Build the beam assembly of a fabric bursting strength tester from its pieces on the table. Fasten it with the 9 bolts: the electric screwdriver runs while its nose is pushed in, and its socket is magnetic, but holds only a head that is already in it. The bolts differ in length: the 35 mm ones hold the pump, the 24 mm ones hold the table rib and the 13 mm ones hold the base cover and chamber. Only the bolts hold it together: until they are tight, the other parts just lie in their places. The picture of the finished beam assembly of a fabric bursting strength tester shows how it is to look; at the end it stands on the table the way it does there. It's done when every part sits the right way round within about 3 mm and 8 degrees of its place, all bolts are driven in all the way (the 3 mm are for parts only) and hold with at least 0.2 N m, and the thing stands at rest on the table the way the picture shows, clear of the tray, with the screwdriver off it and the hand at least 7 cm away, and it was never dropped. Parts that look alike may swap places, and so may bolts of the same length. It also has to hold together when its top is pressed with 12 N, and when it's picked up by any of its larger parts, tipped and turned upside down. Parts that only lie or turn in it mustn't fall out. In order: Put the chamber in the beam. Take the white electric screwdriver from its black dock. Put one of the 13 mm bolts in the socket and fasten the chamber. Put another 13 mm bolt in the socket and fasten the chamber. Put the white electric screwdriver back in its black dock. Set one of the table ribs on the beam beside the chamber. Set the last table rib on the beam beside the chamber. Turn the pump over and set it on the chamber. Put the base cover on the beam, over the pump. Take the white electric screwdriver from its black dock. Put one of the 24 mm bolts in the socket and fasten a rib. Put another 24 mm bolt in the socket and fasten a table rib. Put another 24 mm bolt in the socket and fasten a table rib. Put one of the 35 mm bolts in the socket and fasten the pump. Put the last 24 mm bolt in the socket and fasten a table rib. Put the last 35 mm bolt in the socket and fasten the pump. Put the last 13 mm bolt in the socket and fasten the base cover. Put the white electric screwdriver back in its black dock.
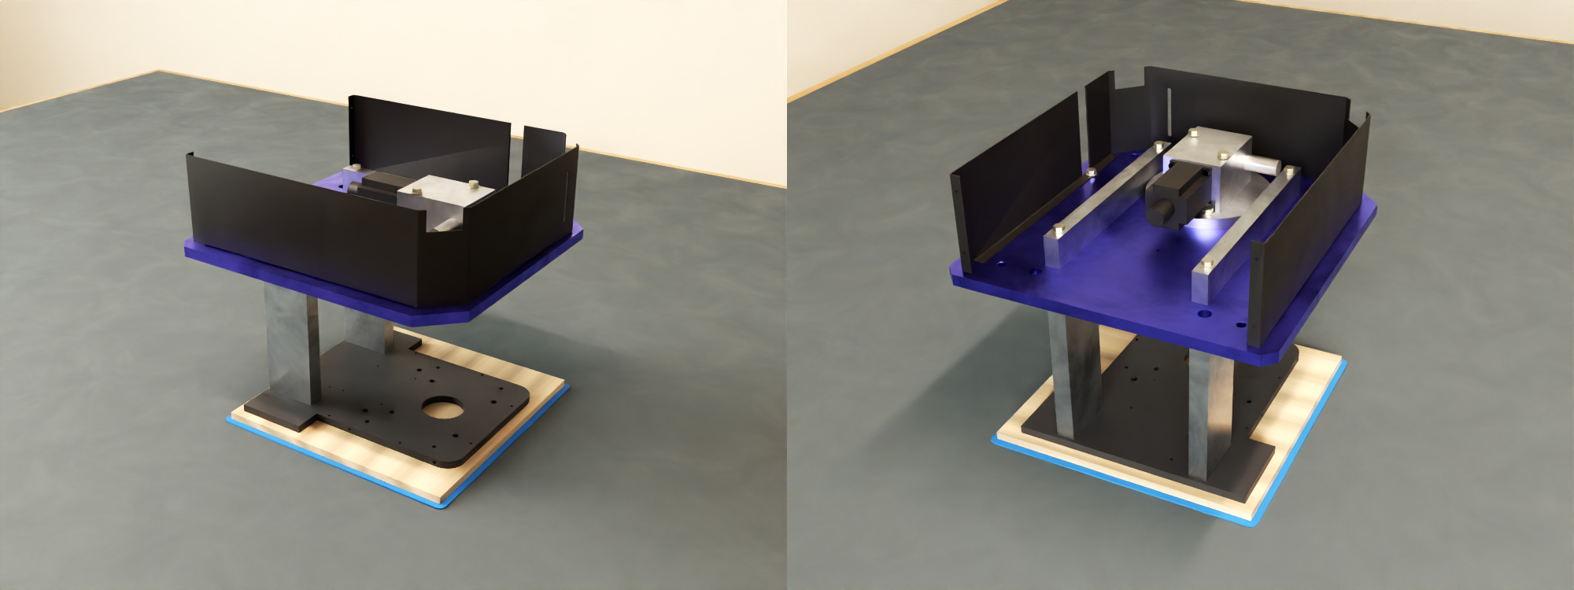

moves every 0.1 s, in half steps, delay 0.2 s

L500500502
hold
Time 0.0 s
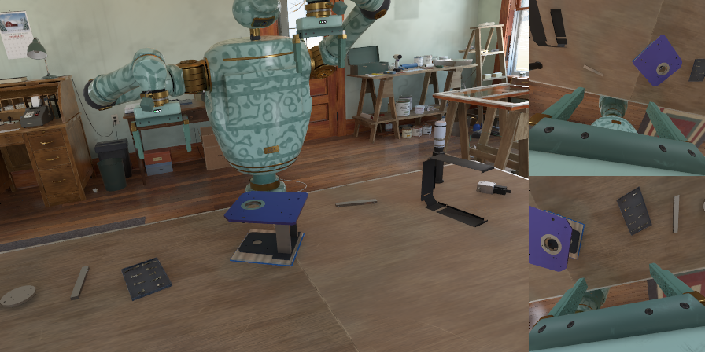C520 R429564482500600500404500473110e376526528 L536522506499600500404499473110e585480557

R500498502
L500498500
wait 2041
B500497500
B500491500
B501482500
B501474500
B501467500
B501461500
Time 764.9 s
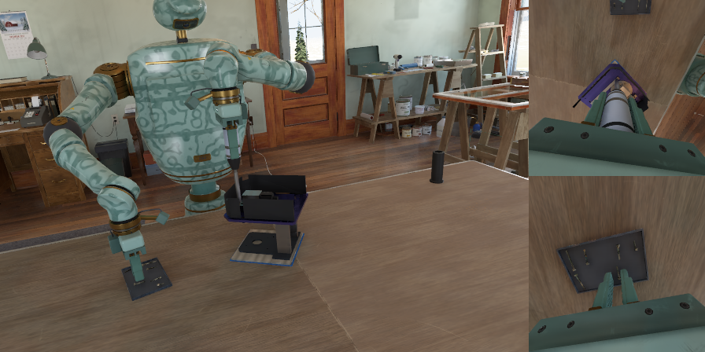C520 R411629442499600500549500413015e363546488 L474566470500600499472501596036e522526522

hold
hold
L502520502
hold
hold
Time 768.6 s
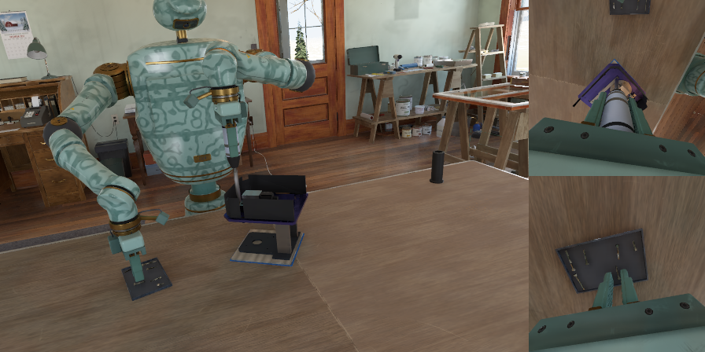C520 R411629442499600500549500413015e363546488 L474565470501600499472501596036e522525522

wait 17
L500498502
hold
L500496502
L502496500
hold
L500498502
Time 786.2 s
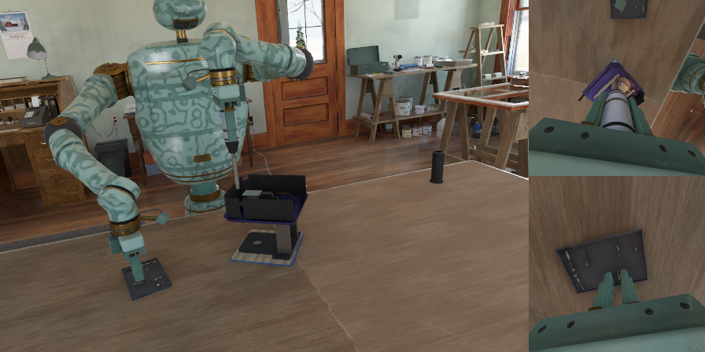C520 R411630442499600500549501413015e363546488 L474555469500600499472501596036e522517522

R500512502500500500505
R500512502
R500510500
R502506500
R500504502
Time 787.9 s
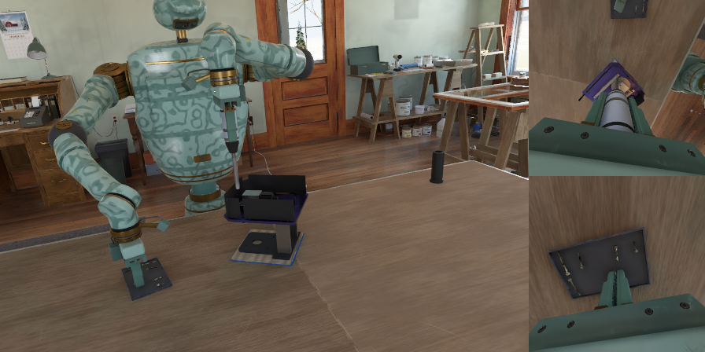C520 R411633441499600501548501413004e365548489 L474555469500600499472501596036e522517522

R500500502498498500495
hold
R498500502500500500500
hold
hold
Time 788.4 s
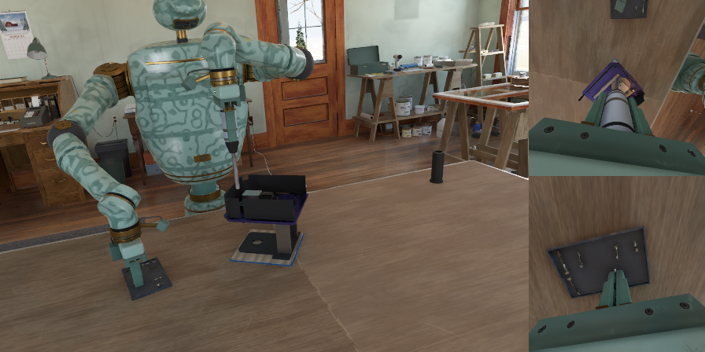C520 R411633441500600500549500413002e364548489 L474555469500600499472501596036e522517522

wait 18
R500498500
R500496500 L500494502
R500490502 L498488502
R500476504498496498500 L494476506
R502464502496492494500 L488464510
R502452504492482488500 L478454516
R506444508488470484500 L466448522
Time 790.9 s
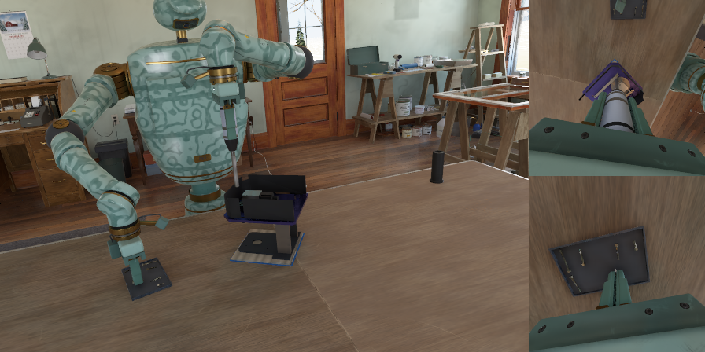C520 R411630441500600499551499414002e361546488 L473552470500600499472501596036e521514522

R512436512482458478500 L454448530e480464498
R518434518476450474500 L448456534500500502500
R520438528470448474500 L442466536
R524442536468448474500 L440472540
R526444542464448476500 L436478542
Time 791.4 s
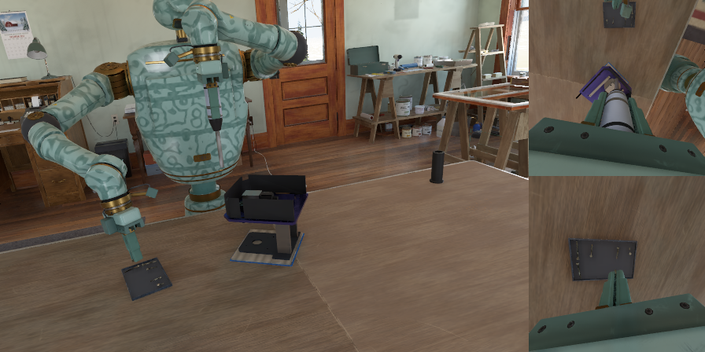C520 R414614445522597485575474440002e342541493 L462540477500600499472501596036e516504521

R526448546460450478500 L434484542
R528450548456452478500 L434494542
R530452552454454480500 L438506540
R530458554452456484500 L450518532502500502500
R532462558448458486500 L460526524
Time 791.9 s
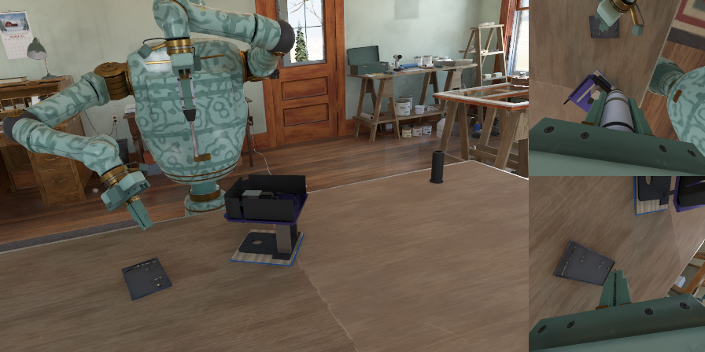C520 R421598458554578468582443501002e326541503 L443537489500600499472500596036e507498520

R532466560444462486500 L474524514
R530468562442466486500 L488520508
R530470562440470488500 L496512504
R530474562438472488500 L500504502
R530482562436476490500
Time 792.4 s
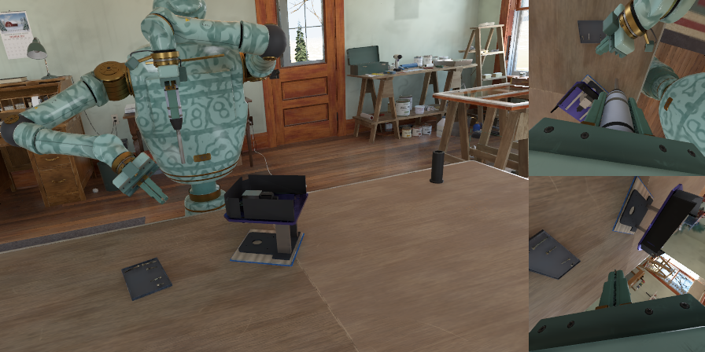C520 R429589474575550456566452557002e319547513 L436543493499600500472499596036e504502518

R532492564436480490500
R528500558440486490500
R522508548446490492500e512568558
R516512532460494496500
R510514520474496498500
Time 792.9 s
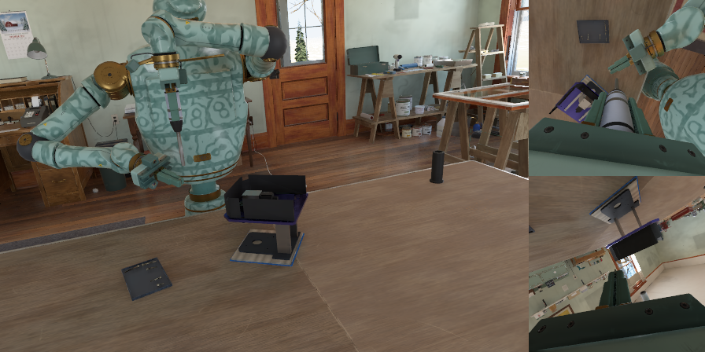C520 R436586488585519451552486584002e319565527 L437544493499600501472499596036e504502518

R504510512486498498500
hold
hold
hold
hold
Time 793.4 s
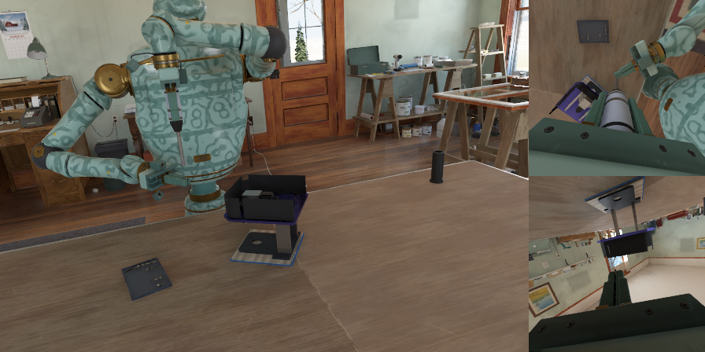C520 R438589492587508451550500587002e321570533 L437543493499600500472499596036e504502518

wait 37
L500498502
L500504500
L502510500
L502518500e502522496
L502524500
L500524502
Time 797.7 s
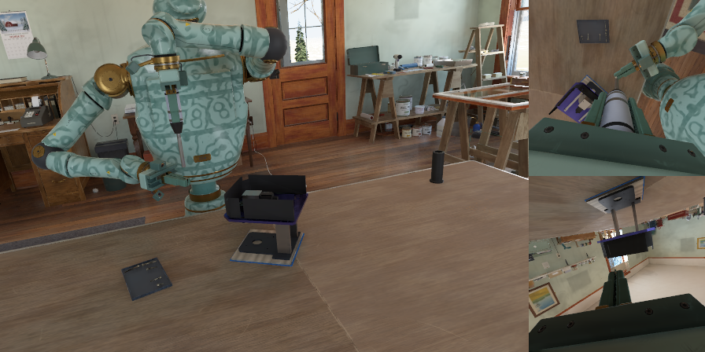C520 R438589492587509451550500587002e321570533 L437546492499600500472499596036e504505518

L500518502
L500512502
R500498502 L500508502
L502506500
L502506500
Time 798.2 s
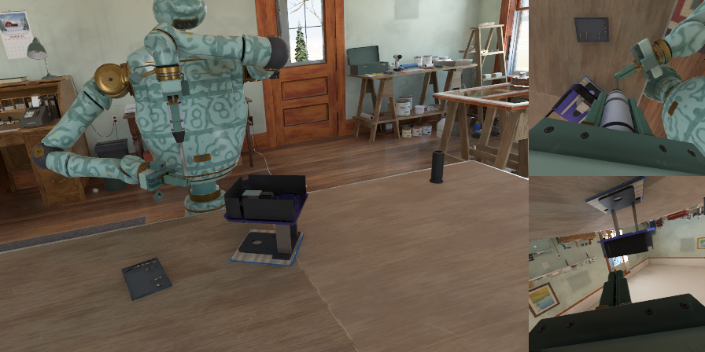C520 R438589492587509451550500587002e321570533 L437552492499600501472499596036e505509517

L500504502
L500502502
hold
hold
hold
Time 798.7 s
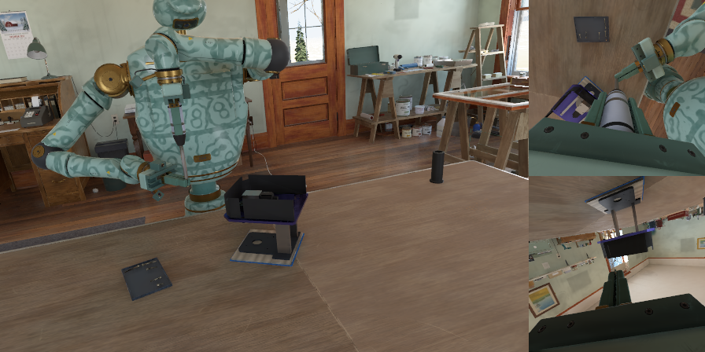C520 R438589492586509451550500587002e320569533 L437553492499600500472499596036e505510517

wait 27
L500504502
L500508502
L500510502
L500510502
L498508502
hold
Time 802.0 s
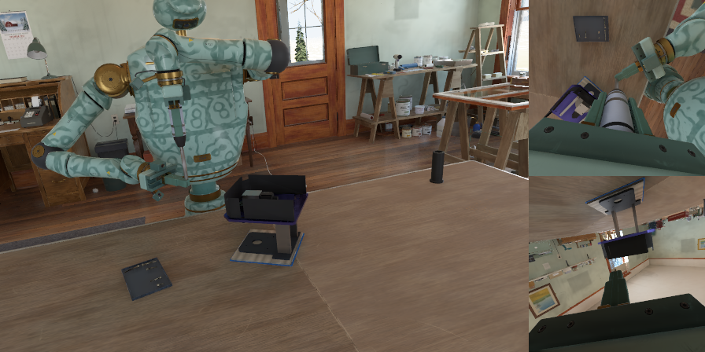C520 R438589492586510450550500587000e320569532 L437554492499600501472499596036e505511517

L498504502
L496504502
L498502502
L500496502
L500494502
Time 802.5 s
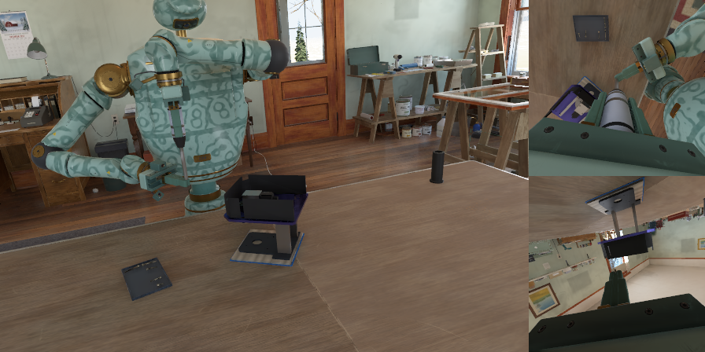C520 R438589492586509450550500587000e320569533 L437554492499600500472500596036e504511517

hold
hold
hold
hold
hold
hold
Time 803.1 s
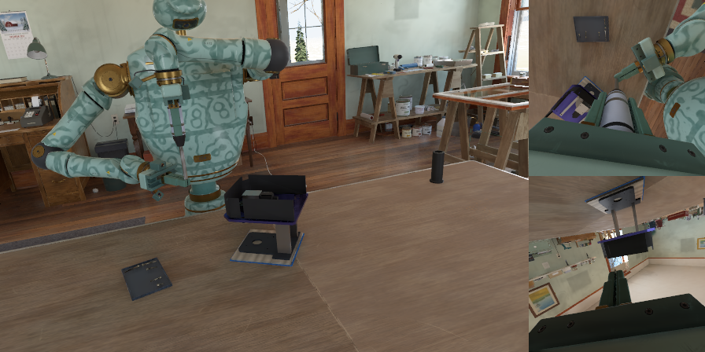C520 R438589492586509451550500587002e320569533 L437553492499600500472499596036e505510517

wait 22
R500496500498500498516
R502498500500500500500
R502498502500500500500
hold
hold
hold
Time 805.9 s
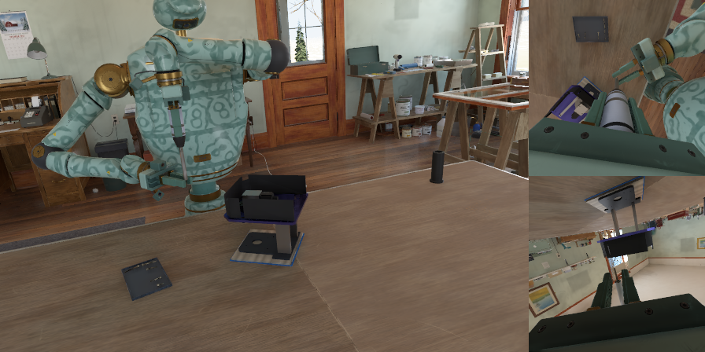C520 R438588492587508451550500587018e321570533 L437554492499600501472499596036e505511517

hold
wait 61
R496498504 L502492500
R490496506 L502486500
R482494508504500500500 L506474500500498500500
R474494510510502500500 L514462496500494500500
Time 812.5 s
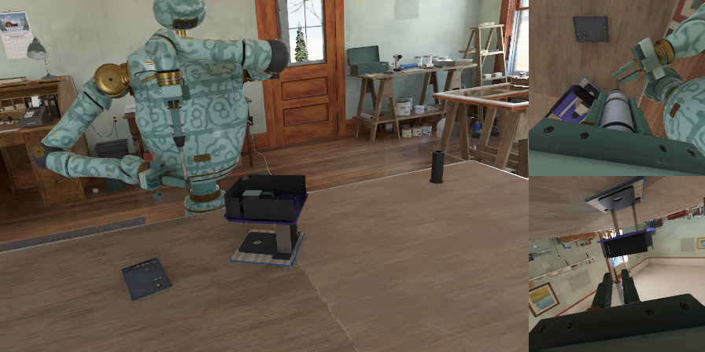C520 R437588493586509451550500587018e320569533 L437553492499600500472499596036e505510517

R468494504522504502500 L528454488500490500500
R468496494536506504500 L542452482500486500500
R472502480550508504500 L556456474500484500500
R476510470558512506503 L564464470500484498500e536484514
R478518462562518506500 L570472468500482498500
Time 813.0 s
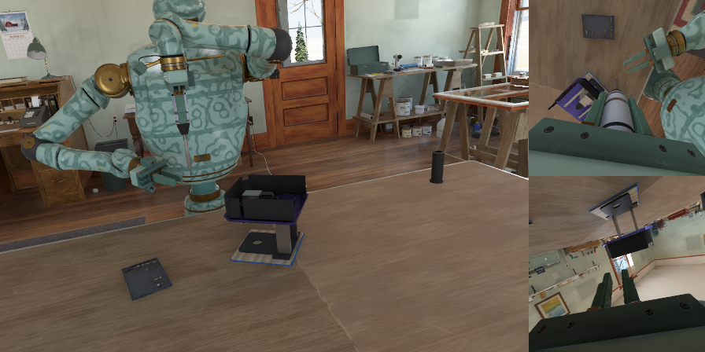C520 R430587493584521451553482583018e313558530 L444543489499600500464499593036e510501520

R482524460560520508495 L570478466500482500500
R484528460560524508500 L572482466498484500500
R484530462560528510500 L572488468498484500500
R484532464558530510500 L572492468500482498500
R484534462556534512500 L574494468500482498500
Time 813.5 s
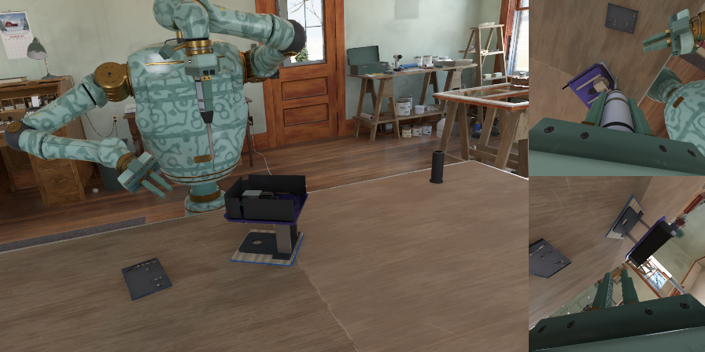C520 R424593482573552457568446549016e315548517 L464537479499600500450499586036e520500524

R484534464552538514500 L574498468500482500500
R486534466550540514503 L576502468500482500500
R488536466548542514500 L576508468500484498500
R488538466546542516497 L572512468498484498500
R488538466542546518500 L564520470498482500500
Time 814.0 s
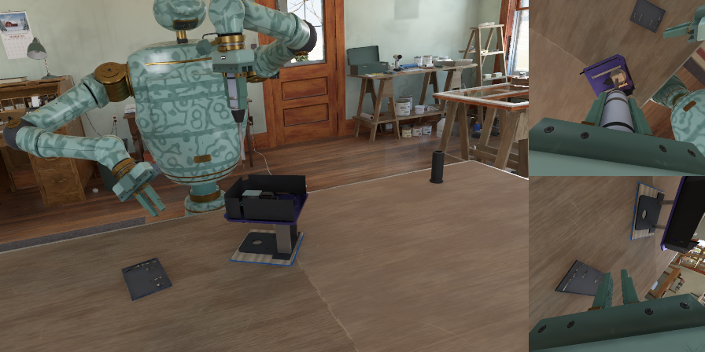C520 R420604470550581470582444487019e324548507 L487538469499600501434499576036e527501527

R486540468538548520500 L560530472500482500500
R488540470536550522500 L550536476500486500500
R488540472532550524500 L536540482498488500500e506536496
R488542476530552526500 L520540490498492498500
R490540482526550526500 L508538498500496498500
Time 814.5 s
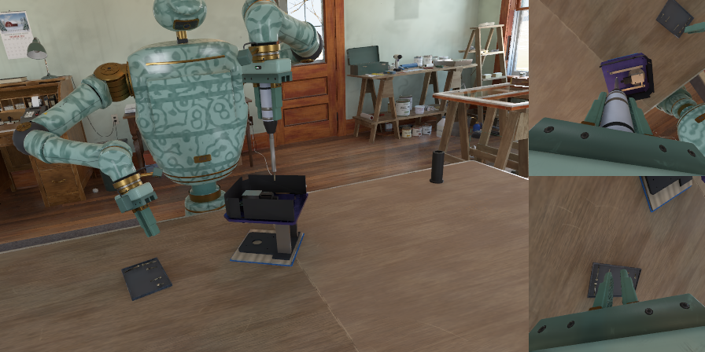C520 R417614462526595484573470439014e339549498 L501546462499600500425499566036e530509527

R490540488520542524500 L502532502500498500500
R490536490514534518500 L500522500
R494530496508524512500 L498512502
R496524502502512508500 L496504502
R496516502500504504500 L498502502
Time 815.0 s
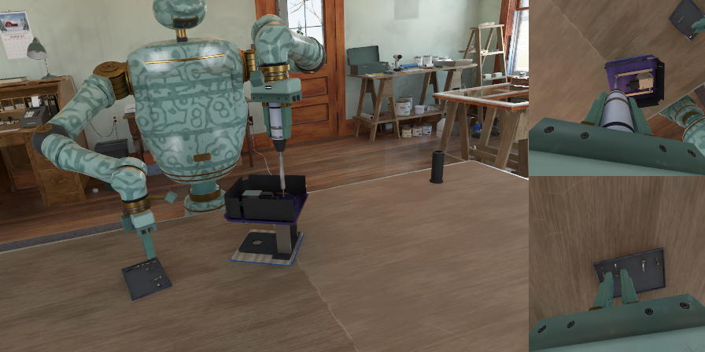C520 R415626457502600499545498411014e353551493 L503555461499600500423500563036e531514527

R500508500
R500502500
L500498502
hold
hold
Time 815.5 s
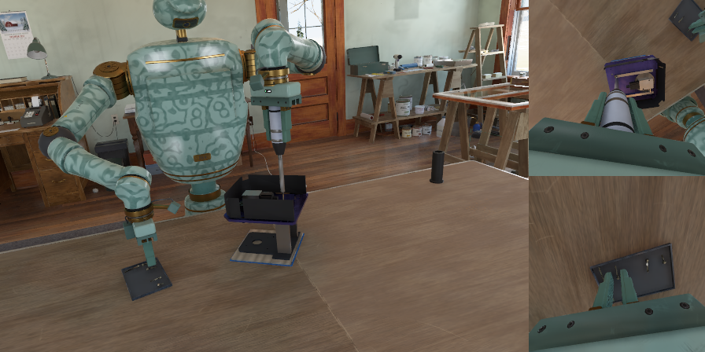C520 R415629457500600500542500409014e355552493 L503556461499600500423500563036e531515527

hold
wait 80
L498502502
L498508502
L500510502
L500510502
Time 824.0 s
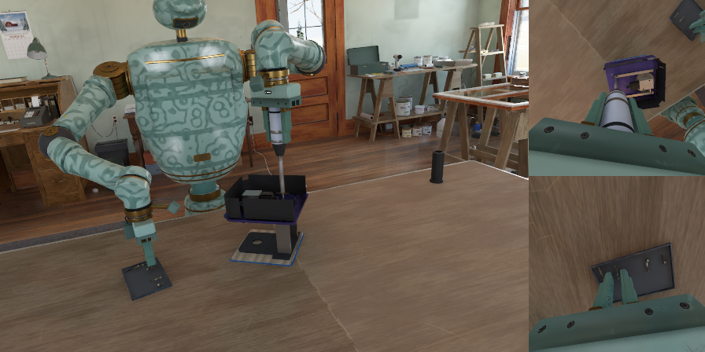C520 R414629457500600500542500409014e354552493 L503557461500600500423500563036e531515527

L500508502
L500506502
L500504502
L500504500
L498504500
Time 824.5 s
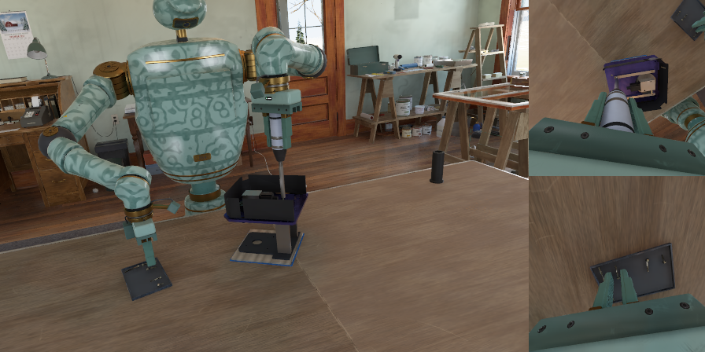C520 R415629457500600500542500409014e354552493 L503561461499600500423500563036e532517527

hold
L500498502
hold
hold
hold
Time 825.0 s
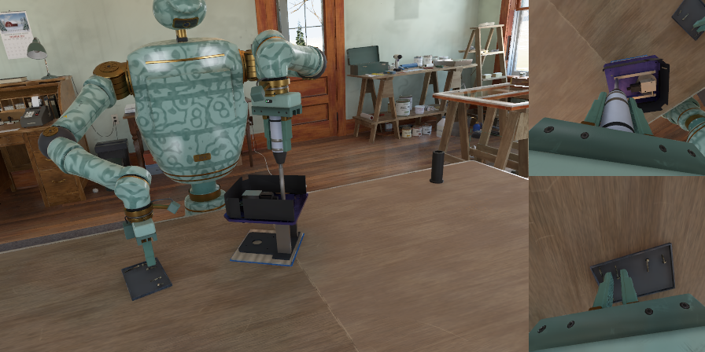C520 R415629457500600500542500409014e354552493 L503562461499600500423500563036e531518527

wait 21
L498502502
L500508502
L500512502
L500512502
L500510502
L498508502
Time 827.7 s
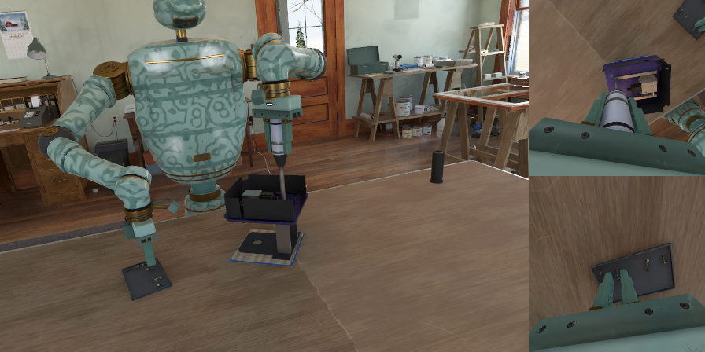C520 R415629457500600500542500409014e354552493 L503565461499600500423500563036e532520527

L498510502
L498512500
hold
L498510502
hold
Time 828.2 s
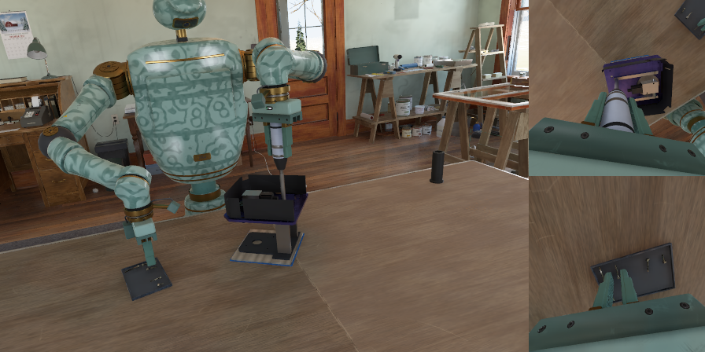C520 R414629457500600500542500409014e355552493 L503566461500600500423500563036e531520527

L500508502
hold
hold
L500508502
hold
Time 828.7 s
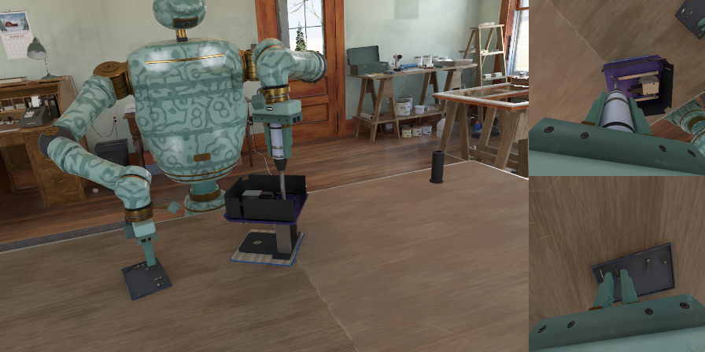C520 R414629457500600500542500409014e355552493 L503566461500600500423500563036e532521527

L500510500
hold
R500500500
hold
hold
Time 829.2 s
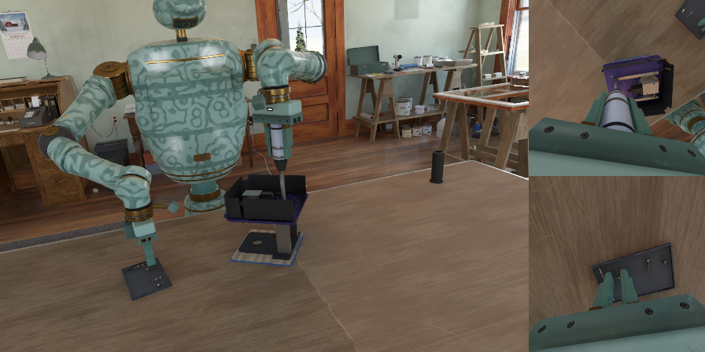C520 R414629457500600500542500409014e355552493 L503566461500600500423500563036e532521527

hold
L498510502
hold
hold
hold
